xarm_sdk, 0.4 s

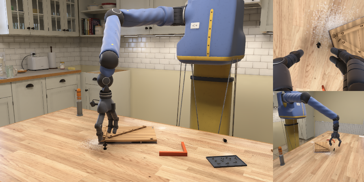R 937 -209 90, 0 1 -100, -99 -14 0, 85, tips 0 -60 177, 15 48 178, -15 49 178. Base. Camera 1841 539 523, -83 -53 -19, -54 84 0
arm.set_servo_cartesian([937.4, -209.1, 90.4, -179.7, 0.6, -81.7])
arm.set_gripper_position(477)
arm.move_thumb(0.0, -59.8, 177.1)
arm.move_index(15.2, 47.8, 178.3)
arm.move_middle(-15.2, 48.5, 178.5)
base.move(0.0, 0.0, 0.0)

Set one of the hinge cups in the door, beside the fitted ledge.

arm.set_servo_cartesian([936.3, -208.2, 80.0, -180.1, 0.3, -78.4])
arm.set_gripper_position(299)
arm.move_thumb(0.0, -44.3, 177.1)
arm.move_index(15.2, 28.8, 178.3)
arm.move_middle(-15.2, 28.3, 178.5)
